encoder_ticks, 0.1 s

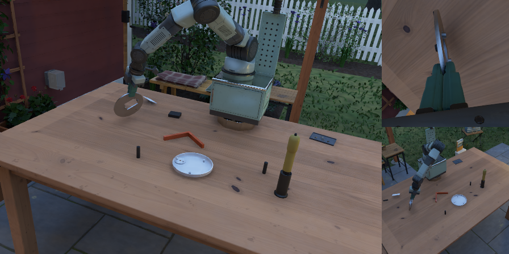R joints 13 55 -47 106 36 29 -44, 289 -445 152, -17 -31 -93, 48 80 -36, 5. Camera 1514 310 696, -84 -31 -44, -38 92 8
2194,2673,1509,3253,2462,2379,1550,5

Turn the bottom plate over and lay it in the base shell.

2185,2691,1512,3251,2457,2369,1556,0
